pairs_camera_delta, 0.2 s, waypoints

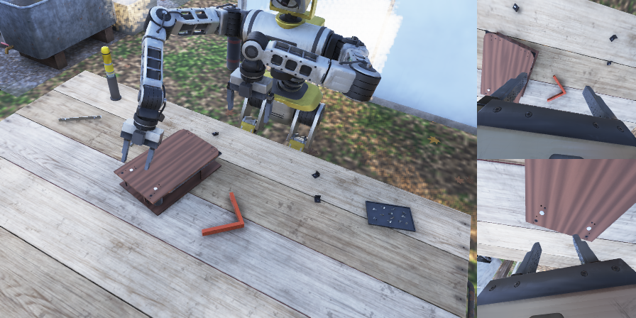R -313 8 1075, -32 86 39, 94 32 6, 62. L 30 -142 1057, -6 72 70, 88 36 -30, 110. Base. Camera 921, 6 -71 -70

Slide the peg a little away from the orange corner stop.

R: position x=-14 y=+30 z=-6 rotation rx=-7.3 ry=+12.2 rz=+7.0 grip=-4 | L: position x=+0 y=+0 z=+0 rotation rx=+0.1 ry=+0.0 rz=+0.0 | base forward=+0 left=+0 turn_left=+0.0
